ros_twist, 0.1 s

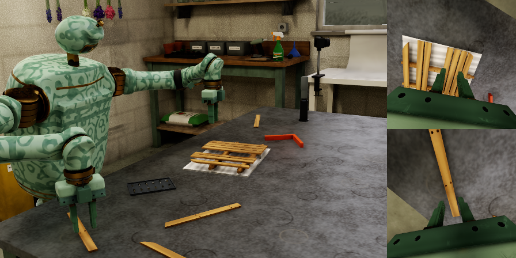R 454 -401 804, 0 0 -100, 61 79 0, 33. L 517 329 904, 0 0 -100, 0 100 0, 28. Base. Camera 1126 -1182 1314, -40 88 -26, 91 41 -4

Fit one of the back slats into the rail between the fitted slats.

right_twist: {linear: {x: -0.013, y: 0.000, z: -0.070}, angular: {x: 0.00, y: 0.00, z: 0.00}}
right_gripper: {position: 0.033}
left_twist: {linear: {x: 0.000, y: 0.000, z: 0.000}, angular: {x: 0.00, y: 0.00, z: 0.00}}
left_gripper: {position: 0.028}
cmd_vel: {linear: {x: 0.000, y: 0.000}, angular: {z: 0.00}}
